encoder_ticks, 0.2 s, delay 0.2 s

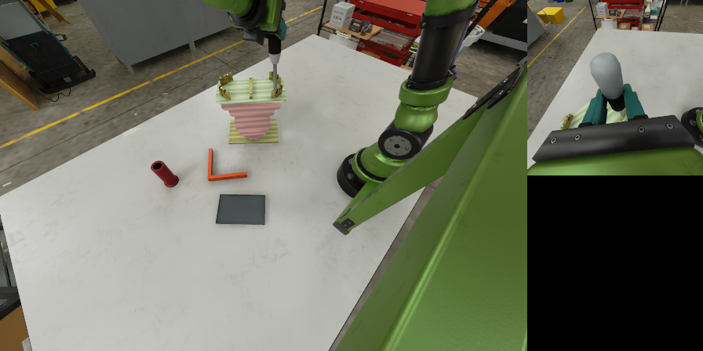R joints -1 17 47 90 -115 140 -121, 369 77 1111, 24 -80 -54, -94 -34 8, 32. Camera 28 452 1291, 36 -36 -86, -71 -71 0
2034,2242,2577,3076,738,3642,676,32

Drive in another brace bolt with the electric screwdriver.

2033,2242,2578,3075,736,3641,679,22
